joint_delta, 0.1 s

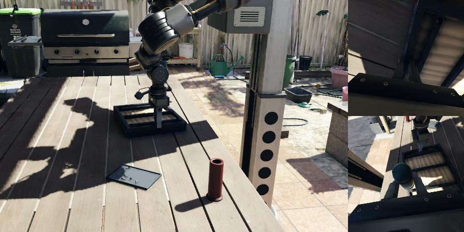R joints 75 45 -117 117 -21 9 -134, 350 -104 197, -20 76 -62, 97 26 0, 36. L joints 66 23 -112 102 -63 -28 1, 384 166 46, 0 0 -100, 25 -97 0, 13. Torso joints 864. Base. Camera 453 1438 543, -10 -93 -34, -99 10 2

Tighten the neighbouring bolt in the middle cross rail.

R501501500501500500500464 L500500500500500499501487 B500500500
